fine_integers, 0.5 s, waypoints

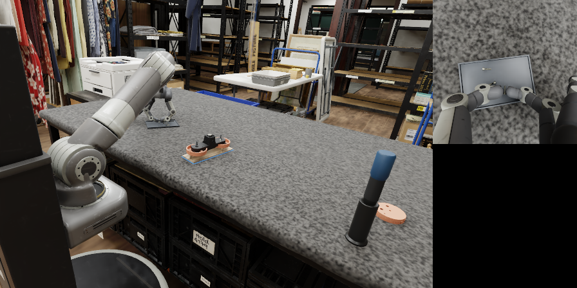R 570 239 10, -31 -26 -92, -73 68 5, 5, tips 0 -16 158, 30 124 157, 0 13 160, -30 125 157. Base. Camera -236 -680 427, 75 53 -40, 60 -80 7
57036,23945,997,11044,-25077,1574,542,0,-1575,15793,3034,12419,15734,0,1297,16047,-3034,12455,15667,0,0,0

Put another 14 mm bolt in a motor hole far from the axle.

57028,24046,1021,11049,-25075,1573,0,0,-1075,15793,3034,12443,15713,0,697,16047,-3034,12387,15754,0,-1,0
